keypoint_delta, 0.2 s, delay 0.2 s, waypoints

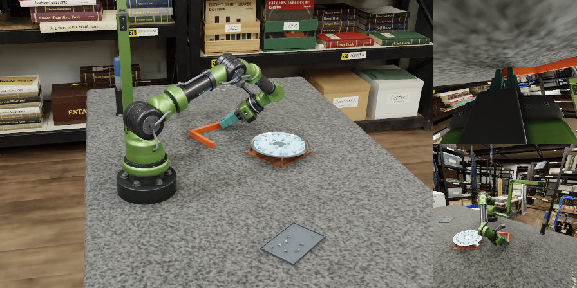R 37 752 1769, -77 62 18, -23 0 -97, 13. Camera 1534, 0 43 90, 100 -1 0

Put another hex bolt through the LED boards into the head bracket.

R501499500498501492501501507
